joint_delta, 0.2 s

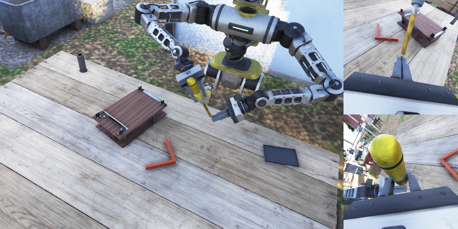R joints 97 47 -106 115 58 -21 71, 500 -30 257, 51 71 -49, 51 -71 -49, 33. L joints 61 50 -86 113 -123 24 10, 456 41 131, 42 -73 -54, -87 -50 0, 2. Torso joints 406. Base. Camera 1273 182 921, -66 -28 -70, -44 90 6

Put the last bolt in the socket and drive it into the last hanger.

R500501501501499499501490 L499499502502497503503498 B500500500
